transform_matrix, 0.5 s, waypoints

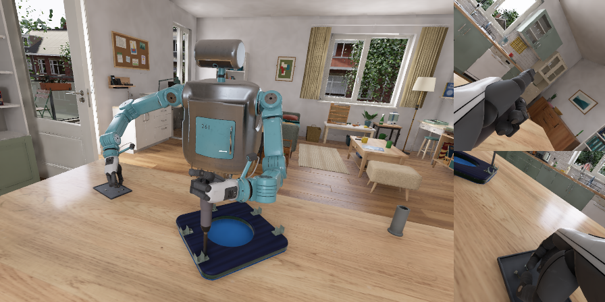R 402 -335 19, -7 26 -96, 92 39 4, 0, tips 18 36 107, 19 58 108, 7 44 74. L 641 110 244, 0 -100 5, -100 0 -4, 0, tips 65 -95 80, 22 -33 66, 5 -30 62. Base. Camera 1108 356 497, -91 -27 -30, -31 95 7
right matrix: -0.382 0.922 -0.070 0.402 0.886 0.387 0.257 -0.335 0.264 0.036 -0.964 0.019; gripper: 0.000; thumb: 0.018 0.036 0.107; index: 0.019 0.058 0.108; middle: 0.007 0.044 0.074
left matrix: -0.036 -0.999 -0.001 0.641 0.055 -0.001 -0.998 0.110 0.998 -0.036 0.055 0.244; gripper: 0.000; thumb: 0.065 -0.095 0.080; index: 0.022 -0.033 0.066; middle: 0.005 -0.030 0.062
base: 0.000 0.000 0.000

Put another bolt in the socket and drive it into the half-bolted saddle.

right matrix: -0.374 0.925 -0.068 0.399 0.889 0.379 0.258 -0.329 0.264 0.036 -0.964 0.005; gripper: 0.001; thumb: 0.018 0.035 0.107
left matrix: -0.026 -1.000 -0.001 0.641 0.068 -0.001 -0.998 0.110 0.997 -0.026 0.068 0.253; thumb: 0.063 -0.096 0.080; index: 0.022 -0.036 0.061; middle: 0.005 -0.034 0.058
